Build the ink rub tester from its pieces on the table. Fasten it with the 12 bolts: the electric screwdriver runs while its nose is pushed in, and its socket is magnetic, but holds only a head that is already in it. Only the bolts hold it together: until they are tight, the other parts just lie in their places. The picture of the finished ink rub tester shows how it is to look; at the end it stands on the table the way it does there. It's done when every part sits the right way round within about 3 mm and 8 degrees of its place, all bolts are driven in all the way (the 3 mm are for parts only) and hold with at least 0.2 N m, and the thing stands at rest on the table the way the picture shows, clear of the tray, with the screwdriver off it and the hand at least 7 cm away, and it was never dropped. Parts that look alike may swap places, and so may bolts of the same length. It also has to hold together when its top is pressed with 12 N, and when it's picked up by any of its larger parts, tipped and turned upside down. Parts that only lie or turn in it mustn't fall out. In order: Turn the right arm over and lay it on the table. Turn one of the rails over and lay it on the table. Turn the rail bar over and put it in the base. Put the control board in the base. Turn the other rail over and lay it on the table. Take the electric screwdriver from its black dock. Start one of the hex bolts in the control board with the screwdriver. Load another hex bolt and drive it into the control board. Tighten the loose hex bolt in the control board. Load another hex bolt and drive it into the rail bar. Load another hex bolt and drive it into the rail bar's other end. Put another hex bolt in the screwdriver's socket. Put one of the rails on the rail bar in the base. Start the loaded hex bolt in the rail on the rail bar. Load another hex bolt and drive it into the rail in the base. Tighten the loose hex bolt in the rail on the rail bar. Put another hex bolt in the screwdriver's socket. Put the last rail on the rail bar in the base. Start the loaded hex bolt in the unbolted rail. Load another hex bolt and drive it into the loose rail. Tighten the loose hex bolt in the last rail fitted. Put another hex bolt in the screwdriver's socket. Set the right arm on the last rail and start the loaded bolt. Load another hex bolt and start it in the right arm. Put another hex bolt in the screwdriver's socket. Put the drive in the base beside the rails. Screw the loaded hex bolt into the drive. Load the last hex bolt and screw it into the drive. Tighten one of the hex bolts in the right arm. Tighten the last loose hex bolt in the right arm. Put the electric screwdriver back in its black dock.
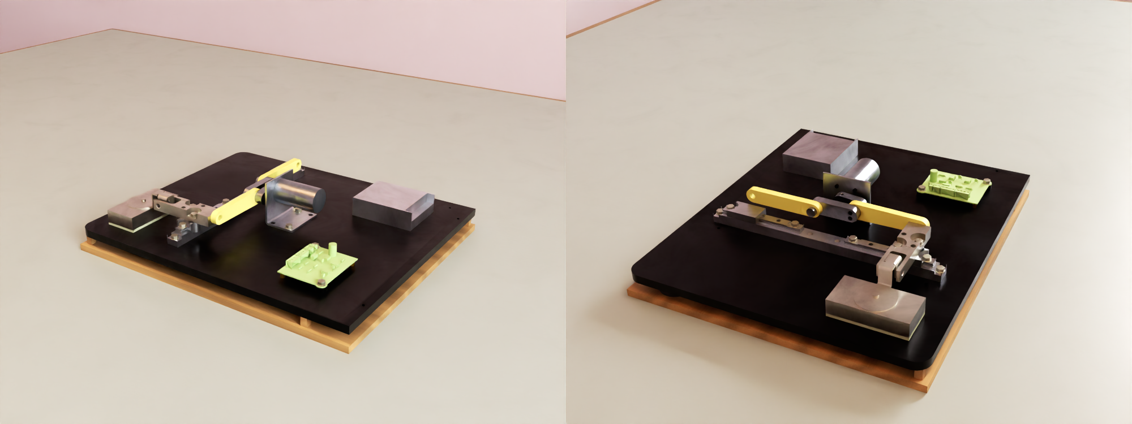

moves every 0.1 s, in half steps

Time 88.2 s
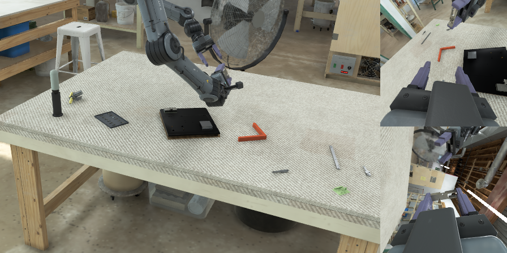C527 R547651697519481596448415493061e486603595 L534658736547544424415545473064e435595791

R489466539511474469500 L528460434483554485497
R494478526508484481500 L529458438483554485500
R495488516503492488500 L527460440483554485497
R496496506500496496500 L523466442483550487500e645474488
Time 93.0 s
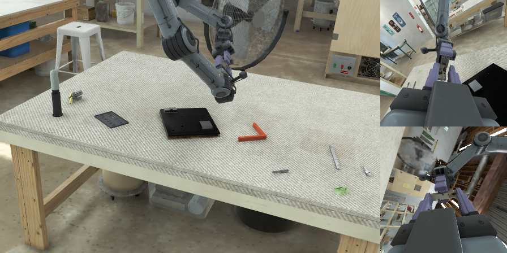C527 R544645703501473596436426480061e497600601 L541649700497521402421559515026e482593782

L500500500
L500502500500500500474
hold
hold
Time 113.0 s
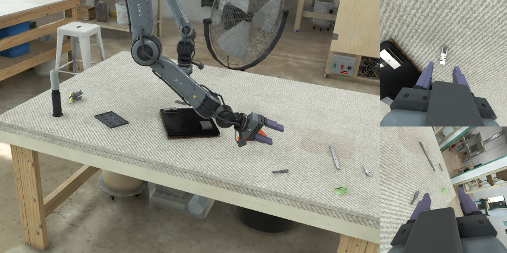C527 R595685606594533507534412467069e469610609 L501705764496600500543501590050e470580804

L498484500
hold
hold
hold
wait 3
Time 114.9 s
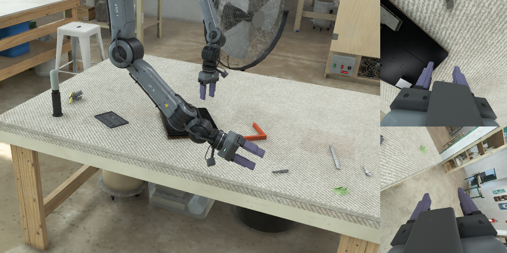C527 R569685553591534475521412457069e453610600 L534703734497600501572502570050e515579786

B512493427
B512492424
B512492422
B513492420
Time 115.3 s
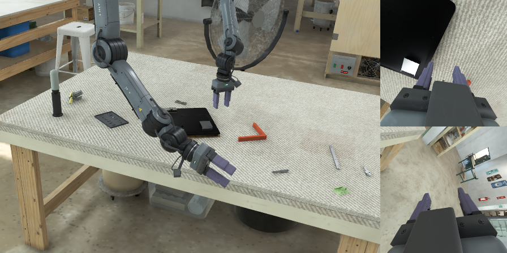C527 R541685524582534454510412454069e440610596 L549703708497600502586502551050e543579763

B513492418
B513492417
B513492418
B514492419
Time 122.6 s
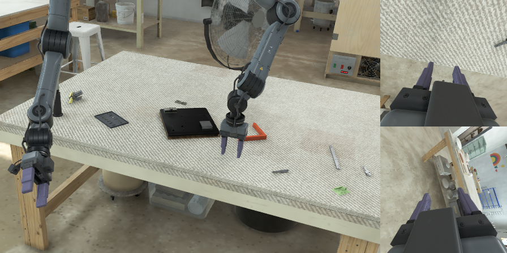C527 R404685487519533408471412462069e391610613 L554704602499600504597502475057e587578639

L576514508500474500518
L588514510500468500500
L594514512500466500508
L600518511498464500500
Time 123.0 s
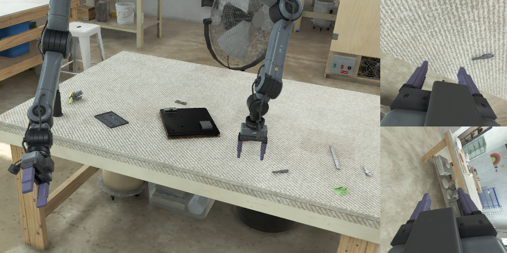C527 R404685487519533408471412462069e391610613 L574708605498600504600502499076e589576642

L600520509498464500509
L598522509500464500500
L591522507500466498507
L578518506500470498500
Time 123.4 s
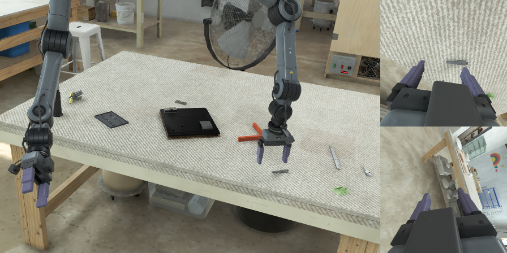C527 R404685487519533408471412462069e391610613 L595712607498600503597501526092e589577643

L564514507500476500500
L544508505500484500500
L526504503500492498500
hold
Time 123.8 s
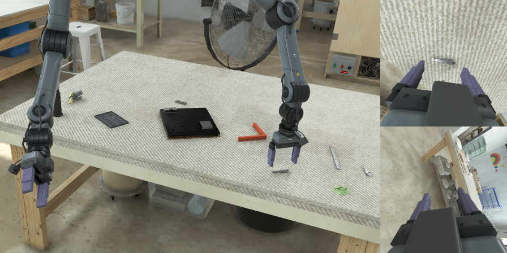C527 R404685487519533408471412462069e391610613 L603714609498600503593501536092e587579641

hold
hold
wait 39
L500502502
L500508502
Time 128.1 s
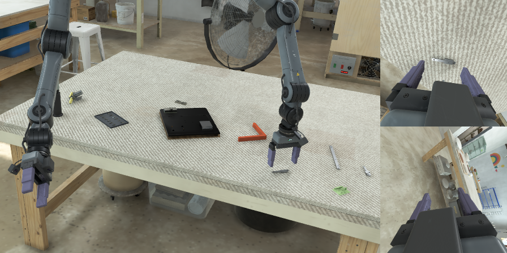C527 R404685487519533408471412462069e391610613 L603714609498600503593501536092e587579641

L498518502500500500489
L497530503
L499536504500502500487
L502530502
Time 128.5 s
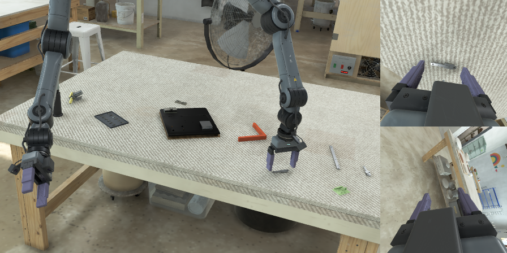C527 R404685487519533408471412462069e391610613 L603720610498600503594501535089e581585638

L502518500500500500500
L502512500
L502510502
L500506500
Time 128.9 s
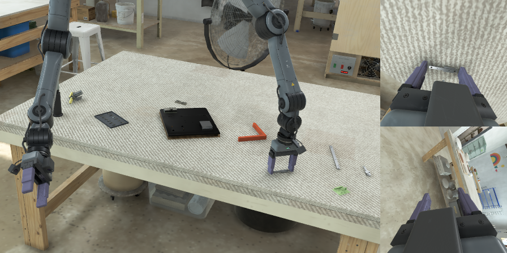C527 R404685487519533408471412462069e391610613 L603723610498600503594501535079e577588635

L500504500
L500504500
L500504500
hold
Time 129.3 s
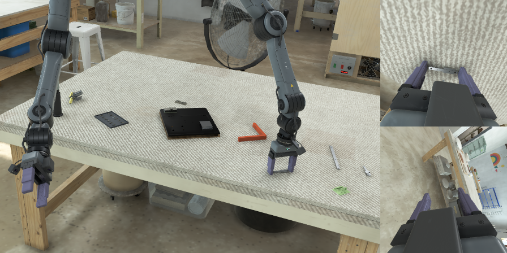C527 R404685487519533408471412462069e391610613 L603724610498600503594501535079e576589634

hold
L500500500500500500460
L500500500500500500460
L500500500500500500460
L500500500500500500460
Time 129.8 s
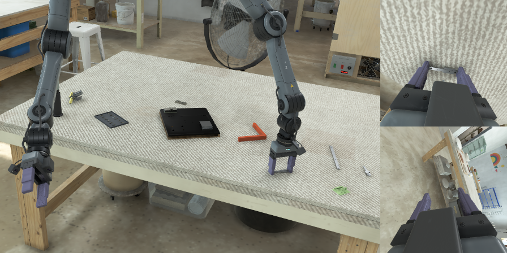C527 R404685487519533408471412462069e391610613 L603724610498600503594501535069e576589634

L500500500500500500490
L500500500500500500490
L500500500500500500490
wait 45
L500492500
L500482500
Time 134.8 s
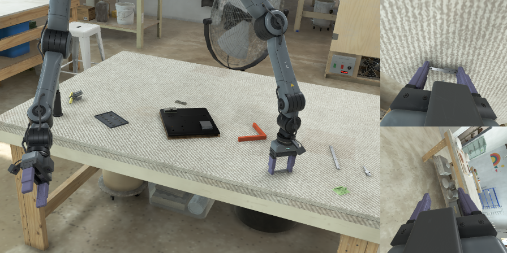C527 R404685487519533408471412462069e391610613 L603723609498600503594501535069e577588635

R505498503498496500500 L496466499498502502500
R515494507496492501503 L487452493493504503500
R528488514491482502500 L468448479481512504500
R542478523487470505500 L440454463466522505500
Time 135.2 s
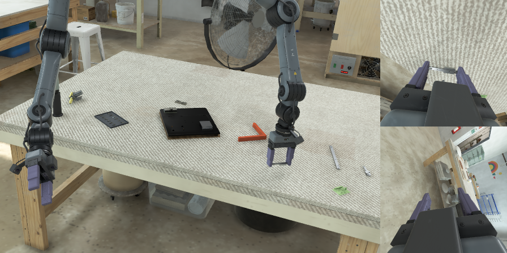C527 R409683489528529409476410464070e390610614 L598713606496600493596506528069e587579644

R551472531482460506500 L421456450458526507500
R561470540478454508493 L414454443453528508500
R569466539476450507500 L415452439453530508500
R571466540476448507492 L412452444451532508500
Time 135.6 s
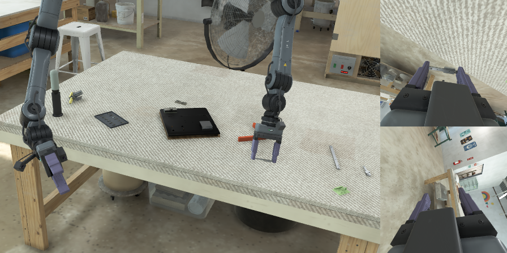C527 R424675498557518420493404474069e380608614 L580703594486591462599516503069e592572653

R569466539476448507500 L411452446451532510500
R572470544476448507500 L411452446451532510500
R572468546476448507500 L411452448451530508500
R570464546476448507497 L408454452451530508500
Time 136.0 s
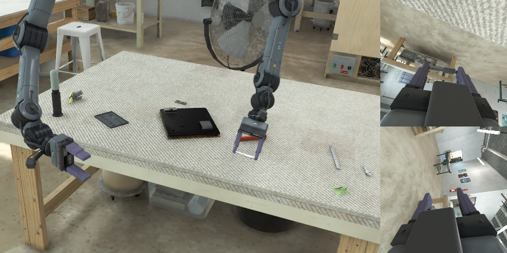C527 R442667508583509445506400492061e372604605 L560693582468571437595518473069e591574656

R566464545476448507507 L410454452453530508500
R567468543476448507500 L413452449453530508500
R566470545476448507500 L412448451453530508500
R564468546478448508500 L411446455453530508500
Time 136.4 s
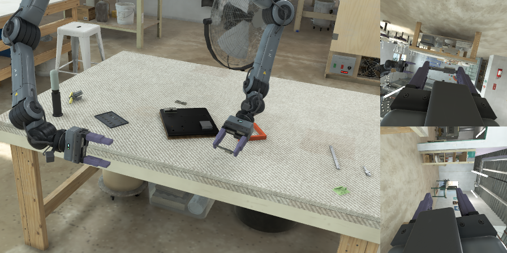C527 R457660520598507479510401513061e370598591 L540682570449544426584509447069e585581654

R563468548478448508500 L411446459453530508500
R563470548476448507496 L411448459454530507500
R563472548476448509500 L410450461454530507500
R562474546476448509495e549460424 L410452461453530508500
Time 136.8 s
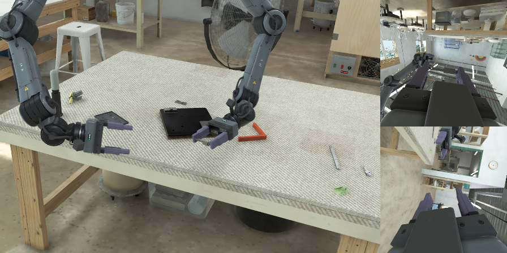C527 R471654532598513516507406534056e374590576 L520671561430515430570490429069e578589647

R556476543476450507505 L410454463453530508500
R555476540478454506500 L408452462453530508500
R550484535484464507500 L414454463458528507500
R545494530491478504500 L425458470462526506500
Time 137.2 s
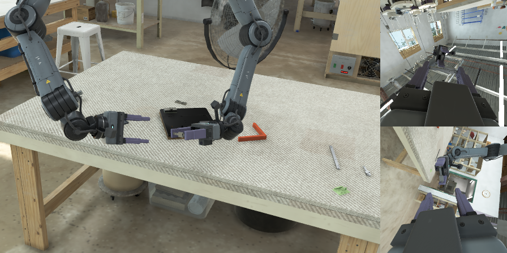C527 R482651542588521542499412547056e385583564 L500660552416488446554468422069e564598635

R538502524496490501500 L443468478470520506500
R529506516 L462480486481512504500
R518504510 L481490492489506502500
L495496497
